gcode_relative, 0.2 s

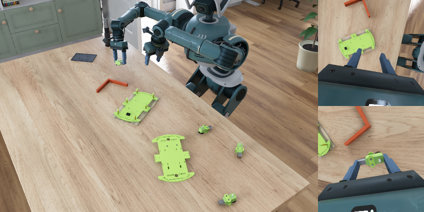R 415 -318 92, 13 26 -96, 24 -95 -23, 68. L 417 50 269, -1 -37 -93, -100 4 -1, 54. Base. Camera 1120 1169 1017, -44 -66 -61, -83 55 0

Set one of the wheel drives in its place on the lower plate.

T1 G91 G1 X1.6 Y28.3 Z4.5 A4.8 B5.2 C-12.2 S58.0
T2 G91 G1 X3.2 Y-12.1 Z-13.8 A-2.9 B6.6 C13.6 S53.8
